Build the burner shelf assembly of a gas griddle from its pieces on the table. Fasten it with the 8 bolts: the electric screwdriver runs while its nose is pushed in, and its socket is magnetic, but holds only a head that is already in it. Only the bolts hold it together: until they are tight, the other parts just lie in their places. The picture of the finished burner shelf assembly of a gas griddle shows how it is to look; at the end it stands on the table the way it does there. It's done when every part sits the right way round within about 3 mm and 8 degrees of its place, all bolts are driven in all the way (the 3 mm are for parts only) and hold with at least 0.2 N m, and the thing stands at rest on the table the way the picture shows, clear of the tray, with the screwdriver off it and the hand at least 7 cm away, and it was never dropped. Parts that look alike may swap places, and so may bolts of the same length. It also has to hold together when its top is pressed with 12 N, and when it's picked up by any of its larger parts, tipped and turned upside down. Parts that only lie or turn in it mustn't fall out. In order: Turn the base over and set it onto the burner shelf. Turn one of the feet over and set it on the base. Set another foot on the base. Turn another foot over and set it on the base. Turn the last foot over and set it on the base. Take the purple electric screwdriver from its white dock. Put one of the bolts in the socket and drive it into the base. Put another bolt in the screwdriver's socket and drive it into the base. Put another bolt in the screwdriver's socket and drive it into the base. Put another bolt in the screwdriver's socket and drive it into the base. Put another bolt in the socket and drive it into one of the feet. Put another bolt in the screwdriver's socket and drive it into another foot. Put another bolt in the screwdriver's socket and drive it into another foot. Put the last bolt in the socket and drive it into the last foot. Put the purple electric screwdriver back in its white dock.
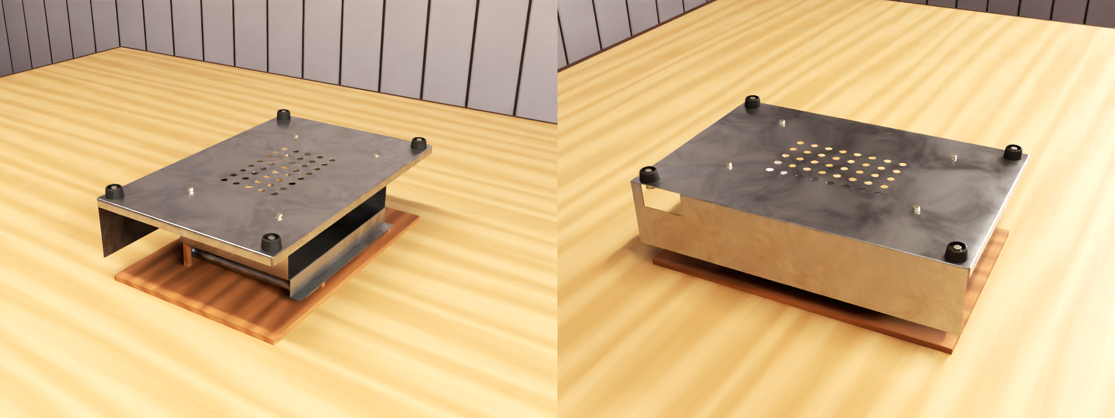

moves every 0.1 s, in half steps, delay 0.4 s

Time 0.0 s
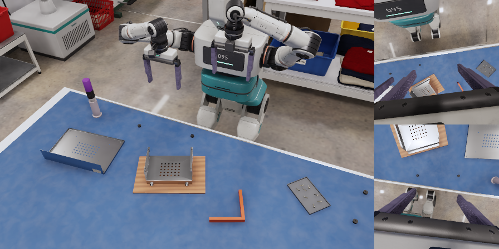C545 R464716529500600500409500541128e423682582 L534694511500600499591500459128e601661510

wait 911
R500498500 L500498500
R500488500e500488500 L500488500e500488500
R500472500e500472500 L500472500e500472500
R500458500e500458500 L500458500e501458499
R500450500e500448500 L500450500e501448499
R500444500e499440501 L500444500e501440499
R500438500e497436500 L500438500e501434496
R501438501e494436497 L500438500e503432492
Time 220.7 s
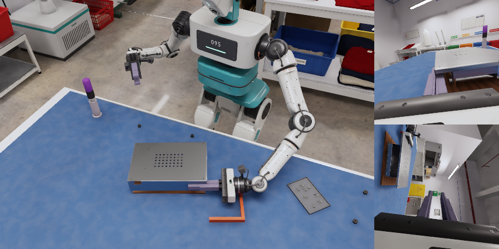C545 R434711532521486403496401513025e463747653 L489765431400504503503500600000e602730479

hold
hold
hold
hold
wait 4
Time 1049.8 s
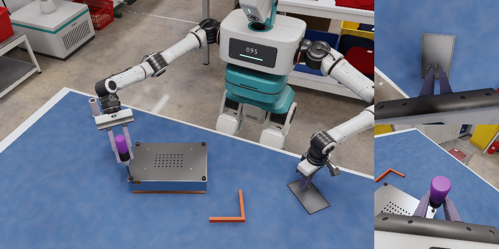C545 R435724430523571433406500467036e456696538 L602775435497600505420501440013e669700470

R501500504 L501506501
R500500503
R497500503
R496500501501500499500
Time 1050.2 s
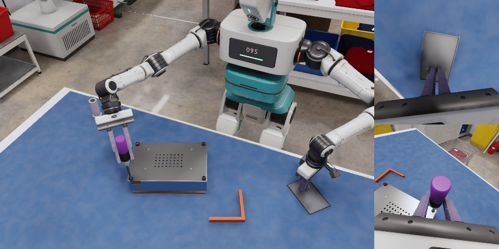C545 R436724430523571433406500467036e456696538 L602779435497600505424501435008e668701470

R497500497
hold
R501502496
hold
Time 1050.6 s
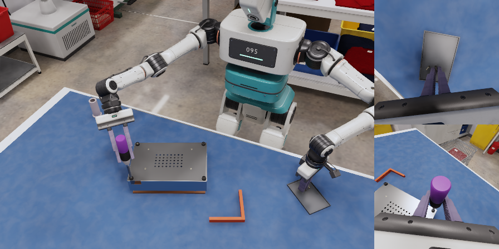C545 R436724430523571433406500467036e456697539 L602779435497600504424500435008e669701470

R501502499
R503502500
R501502501
R500502503
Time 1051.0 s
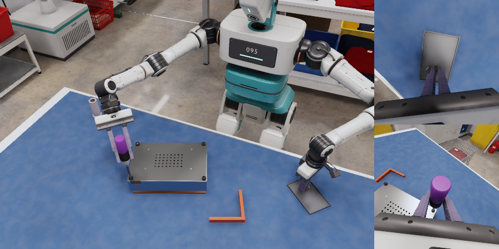C545 R435724430524571434406501467036e456695538 L602779435497600504424500435008e669701470

hold
hold
R499504501
R497504500
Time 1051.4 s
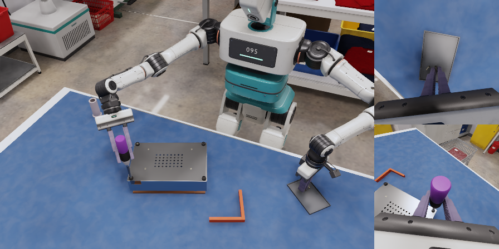C545 R435724430523571433406500467036e456696538 L602779435497600504424500435008e669701470

R499504499
hold
hold
hold
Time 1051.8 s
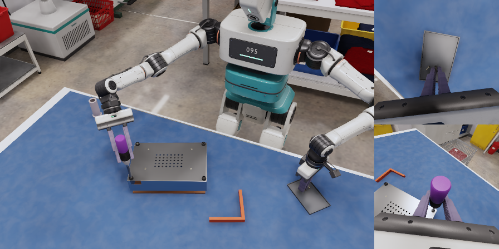C545 R435724430524570433406500467036e456696538 L602779435497600504424500435008e669701470

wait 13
R500504497
R499504496
hold
hold
hold
hold
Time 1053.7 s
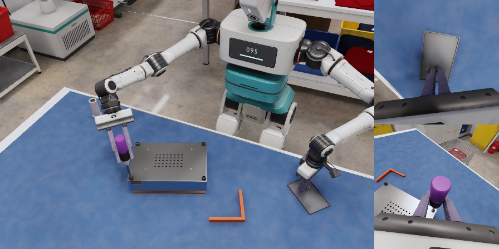C545 R435724430524571433406501467036e456696538 L602779435497600504424500435008e669701470

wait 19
R500504497 L501506501500500500492
R499504496
R499506496
R499506496
hold
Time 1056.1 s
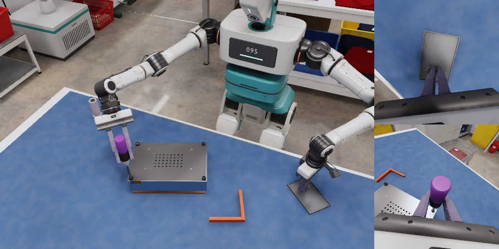C545 R435724430524571434406501467036e457695537 L602779435497600504424500435008e669701470

R500506497
hold
hold
R499508496
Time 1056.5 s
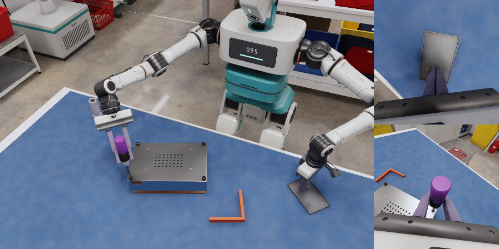C545 R435724430524571434406501467036e457695537 L602779435496600504424500435002e669701470

R499510496
hold
R500510497
hold
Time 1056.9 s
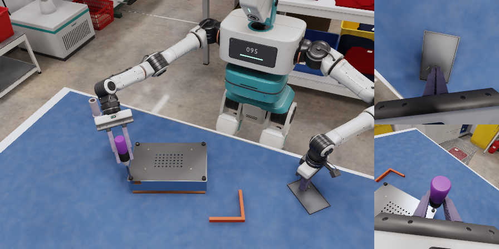C545 R435724430524571434406501467036e457695537 L602779435497600504424500435002e669701470

hold
R500508497
hold
hold
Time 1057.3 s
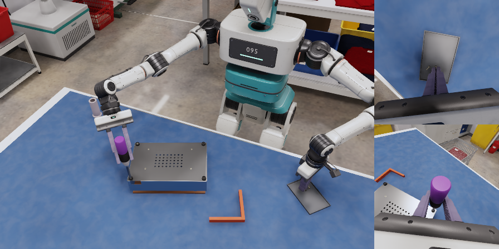C545 R435725430524571434406501467036e457695537 L602779435496600504424500435002e669701470

hold
hold
hold
hold
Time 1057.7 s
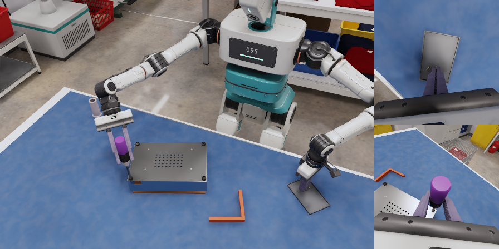C545 R435725430524571434406501467036e457695537 L602779435497600504424500435002e669701470

hold
hold
hold
hold
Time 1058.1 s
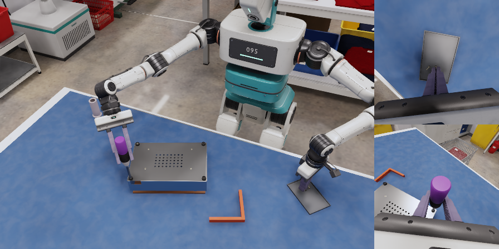C545 R435725430524571434406501467036e457695537 L602779435497600504424500435002e669701470

hold
hold
hold
hold
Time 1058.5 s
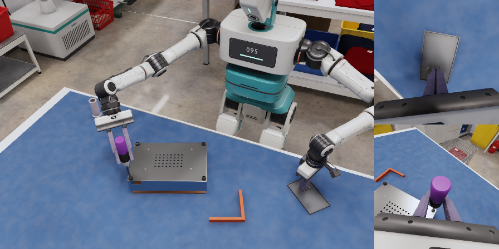C545 R435725430524571434406501467036e457695537 L602779435497600504424500435002e669701470

hold
hold
hold
hold
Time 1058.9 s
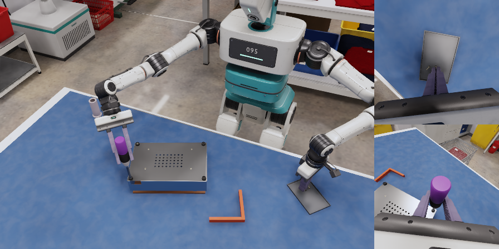C545 R435725430524571434406501467036e457695537 L602779435497600504424500435002e669701470

hold
hold
hold
hold
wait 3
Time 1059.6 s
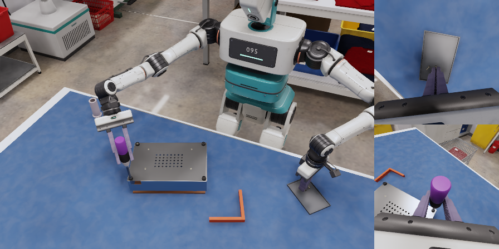C545 R435725430524571434406501467036e457695537 L602779435497600504424500435002e669701470

hold
hold
hold
hold
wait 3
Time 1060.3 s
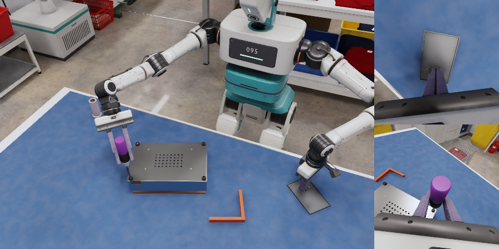C545 R435725430524571434406501467036e457695537 L602779435497600504424500435002e669701470

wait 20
L501498501
R500508497 L501484501
L489466497499504501500
L473456496493512504500
